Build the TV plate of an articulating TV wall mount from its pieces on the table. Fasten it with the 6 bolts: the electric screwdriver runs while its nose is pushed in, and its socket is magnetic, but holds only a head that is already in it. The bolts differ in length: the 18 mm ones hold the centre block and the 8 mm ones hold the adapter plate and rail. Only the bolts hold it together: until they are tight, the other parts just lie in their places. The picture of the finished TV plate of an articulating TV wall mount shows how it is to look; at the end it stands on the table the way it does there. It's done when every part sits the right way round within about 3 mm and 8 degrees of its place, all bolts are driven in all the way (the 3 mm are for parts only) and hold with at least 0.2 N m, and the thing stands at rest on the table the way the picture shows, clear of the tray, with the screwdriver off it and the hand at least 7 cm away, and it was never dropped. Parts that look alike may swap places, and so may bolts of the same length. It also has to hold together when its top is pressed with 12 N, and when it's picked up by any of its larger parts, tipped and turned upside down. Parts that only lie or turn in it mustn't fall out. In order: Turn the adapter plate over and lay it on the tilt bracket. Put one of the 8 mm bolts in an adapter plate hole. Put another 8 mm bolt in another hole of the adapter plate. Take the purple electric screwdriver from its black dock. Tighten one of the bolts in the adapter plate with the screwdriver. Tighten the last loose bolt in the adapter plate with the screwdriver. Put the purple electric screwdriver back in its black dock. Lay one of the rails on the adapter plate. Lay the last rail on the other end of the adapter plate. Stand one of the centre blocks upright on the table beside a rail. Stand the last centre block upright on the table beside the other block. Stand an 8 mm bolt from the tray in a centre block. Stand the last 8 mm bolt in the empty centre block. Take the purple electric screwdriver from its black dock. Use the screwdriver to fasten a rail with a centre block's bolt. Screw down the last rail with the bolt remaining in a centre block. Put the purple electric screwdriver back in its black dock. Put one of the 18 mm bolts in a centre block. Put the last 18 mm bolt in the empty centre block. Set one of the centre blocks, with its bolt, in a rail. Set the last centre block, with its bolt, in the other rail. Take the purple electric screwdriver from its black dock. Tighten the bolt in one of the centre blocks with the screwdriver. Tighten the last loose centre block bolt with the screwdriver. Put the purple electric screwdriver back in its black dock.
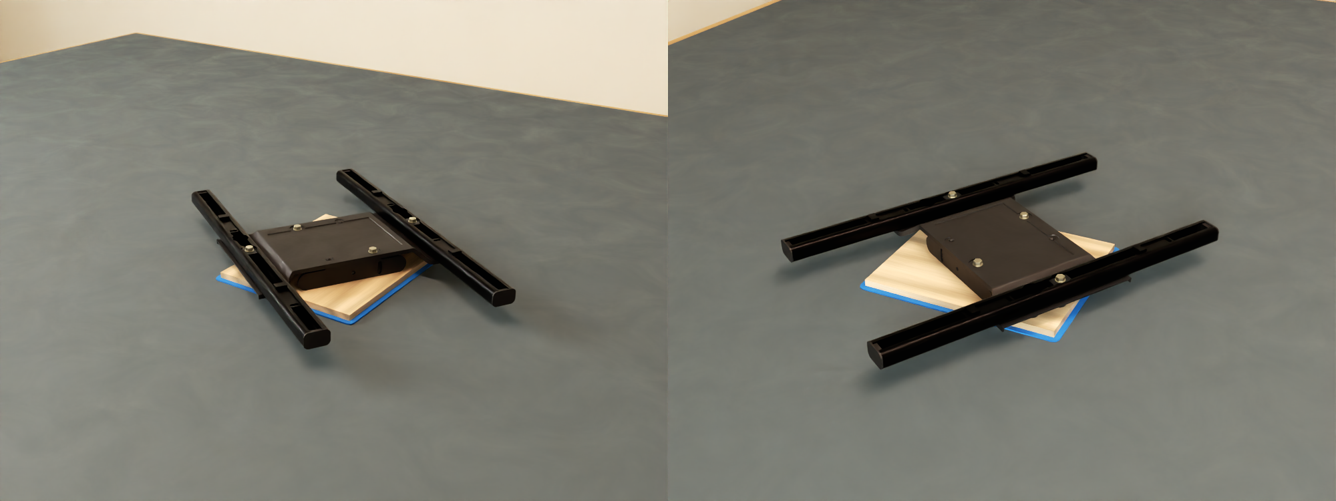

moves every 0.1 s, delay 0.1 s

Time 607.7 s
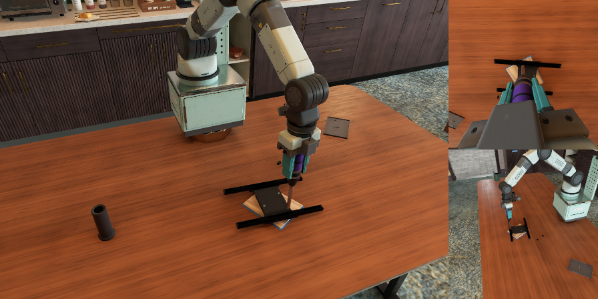C536 R545639410500600499413500450037e509534467

hold
hold
hold
hold
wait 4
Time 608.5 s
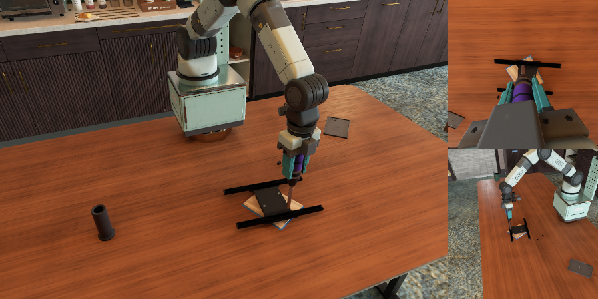C536 R545639410500600499413500450037e509534467

hold
hold
hold
hold
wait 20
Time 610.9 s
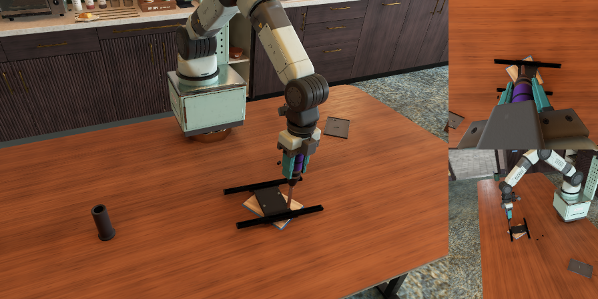C536 R545639410500600499413500450037e509534467

hold
hold
hold
hold
hold
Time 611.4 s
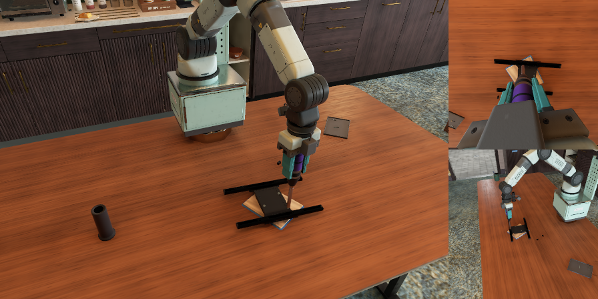C536 R545639410500600499413500450037e509534467

hold
hold
hold
hold
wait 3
